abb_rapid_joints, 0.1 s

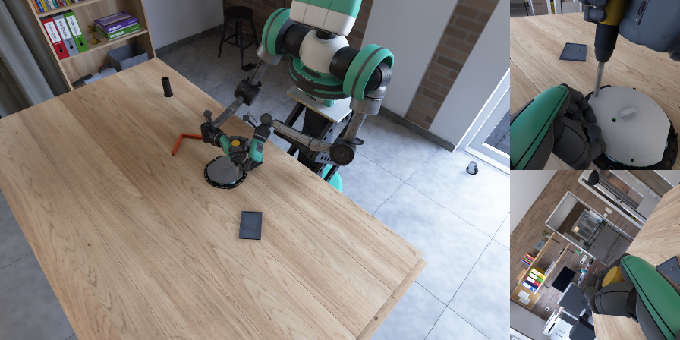R joints 33 12 -24 80 116 -72 7, 461 49 962, -64 75 13, 76 64 7, 0, tips 36 64 103, 20 35 71, 5 34 70, -9 31 65, -22 30 62. L joints 28 10 -68 103 -32 -95 137, 454 -42 773, 58 -33 -74, -50 -86 -1, 0, tips 19 -36 105, 19 -57 106, 6 -43 72, -10 -41 64, -21 -39 58. Torso joints 230. Base. Camera 1036 639 1774, -46 -47 -75, -72 69 1
T_ROB_R: MoveAbsJ [32.7,12.0,-23.7,79.9,116.1,-71.6,7.4], vmax, fine, tool0;
T_ROB_R: g_MoveTo 0.0;
T_ROB_R: Set_thumb [35.9,63.6,102.6];
T_ROB_R: Set_index [19.6,35.1,71.2];
T_ROB_R: Set_middle [5.2,34.0,70.2];
T_ROB_R: Set_ring [-8.9,30.7,65.2];
T_ROB_R: Set_little [-21.7,30.1,62.1];
T_ROB_L: MoveAbsJ [27.7,9.9,-68.0,102.6,-32.1,-95.0,137.2], vmax, fine, tool0;
T_ROB_L: g_MoveTo 0.0;
T_ROB_L: Set_thumb [18.6,-35.9,104.8];
T_ROB_L: Set_index [18.7,-57.0,105.8];
T_ROB_L: Set_middle [6.4,-43.1,72.0];
T_ROB_L: Set_ring [-9.8,-40.7,64.2];
T_ROB_L: Set_little [-21.5,-39.1,57.9];
Set_torso [229.7];
Set_base [0.0,0.0,0.0];

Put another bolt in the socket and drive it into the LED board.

T_ROB_R: MoveAbsJ [32.8,12.2,-23.9,80.6,115.8,-71.2,7.9], vmax, fine, tool0;
T_ROB_R: Set_thumb [34.2,66.2,101.4];
T_ROB_R: Set_index [21.4,43.1,56.2];
T_ROB_R: Set_middle [4.8,44.1,59.3];
T_ROB_R: Set_ring [-10.8,42.8,52.3];
T_ROB_R: Set_little [-22.6,40.1,46.3];
T_ROB_L: MoveAbsJ [27.7,10.0,-68.1,102.1,-32.0,-94.8,137.4], vmax, fine, tool0;
T_ROB_L: g_MoveTo 2.3;
T_ROB_L: Set_thumb [17.7,-34.1,105.9];
T_ROB_L: Set_index [18.1,-58.7,107.6];
T_ROB_L: Set_middle [6.4,-43.2,72.2];
T_ROB_L: Set_ring [-9.8,-40.8,63.6];
T_ROB_L: Set_little [-21.3,-39.1,57.9];
